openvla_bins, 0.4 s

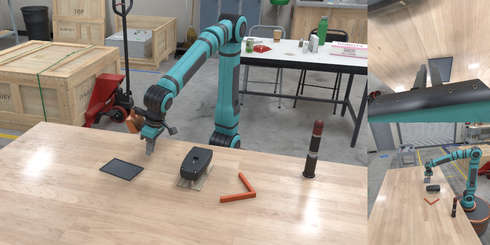R -129 107 1335, -18 85 50, -37 42 -83, 12. Camera 787, 1 -90 -44

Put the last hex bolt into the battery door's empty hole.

118 130 132 122 182 145 28
